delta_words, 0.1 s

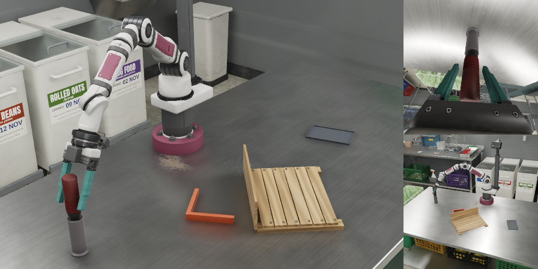R -338 798 1225, -25 87 -41, 85 0 -53, 58. Camera 952, -1 45 89, 100 3 0

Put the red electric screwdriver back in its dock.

R down 1 tipaway 0
